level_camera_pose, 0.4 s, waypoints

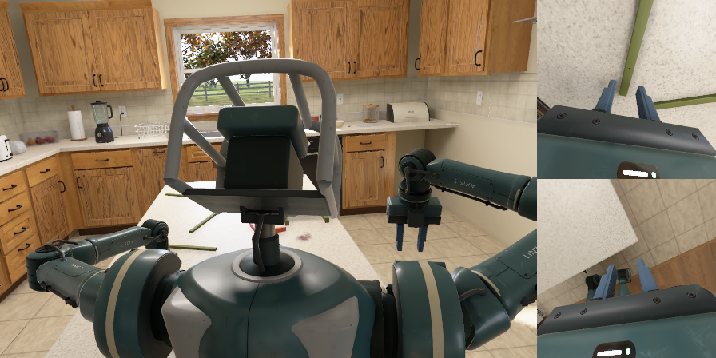R 318 399 811, 3 99 17, 98 0 -19, 36. L -345 610 981, 0 100 0, 52 0 86, 36. Base. Camera 662, -1 26 97, 100 5 0
R579600453503599517598500481036 L414652495500600500552500586036 B500500500

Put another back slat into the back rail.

L414662496
